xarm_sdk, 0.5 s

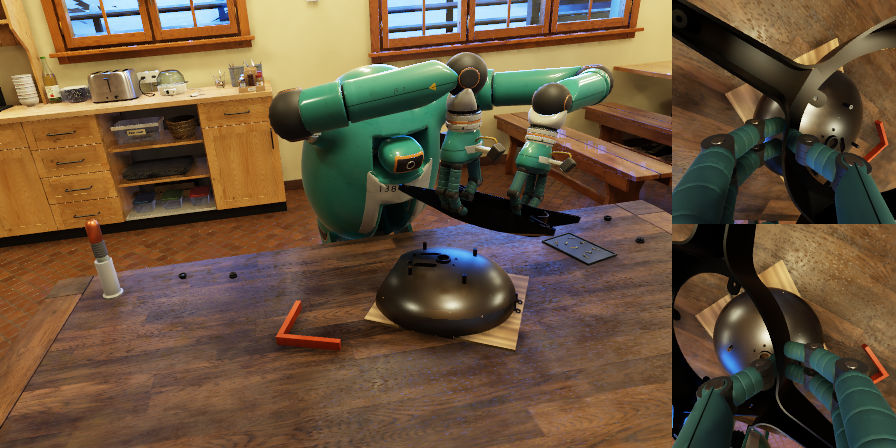R 519 -96 260, -1 1 -100, 26 -97 -1, 0, tips 0 -6 143, 12 7 145, -12 7 145. L 474 91 187, 8 -34 -94, 23 -91 35, 0, tips 0 7 144, 12 -7 146, -12 -7 146. Base. Camera 1197 -618 614, -85 34 -41, 40 91 -8
right.set_servo_cartesian([519.1, -95.8, 260.1, -179.6, 0.3, 14.9])
right.set_gripper_position(0)
right.move_thumb(0.0, -5.6, 142.6)
right.move_index(11.5, 7.2, 144.9)
right.move_middle(-11.5, 6.8, 144.8)
left.set_servo_cartesian([473.9, 90.8, 186.7, 159.5, 0.4, 14.1])
left.set_gripper_position(0)
left.move_thumb(0.0, 7.3, 143.7)
left.move_index(11.5, -6.8, 145.6)
left.move_middle(-11.5, -6.8, 145.6)
base.move(0.0, 0.0, 0.0)

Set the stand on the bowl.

right.set_servo_cartesian([503.0, -120.7, 215.6, -179.2, 0.1, 14.5])
right.move_thumb(0.0, 5.7, 135.9)
right.move_index(11.5, 3.7, 143.9)
right.move_middle(-11.5, 4.3, 144.8)
left.set_servo_cartesian([453.8, 77.0, 193.5, 175.3, 0.1, 14.4])
left.move_thumb(0.0, -1.9, 139.5)
left.move_index(11.5, -0.5, 143.0)
left.move_middle(-11.5, -0.2, 143.1)
base.move(-0.1, 0.2, 0.0)
